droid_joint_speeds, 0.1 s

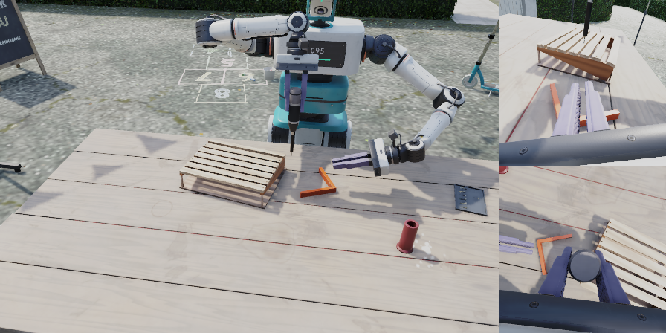R joints 112 26 -83 109 -86 95 -102, 447 -58 304, 35 3 -94, 8 -100 0, 36. L joints 38 57 -60 94 -38 53 -78, 434 98 98, 4 -96 -28, -96 -11 26, 9. Torso joints 317. Base. Camera 1634 -20 875, -82 -13 -56, -15 99 0

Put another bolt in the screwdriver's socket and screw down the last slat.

[0.05, 0.55, -0.13, 0.20, 0.01, 0.09, 0.25, 0.84, 0.41, 0.47, -0.30, 0.07, -0.27, 0.19, 1.33, 0.92, 0.004, 0.000, 0.000, 0.00]
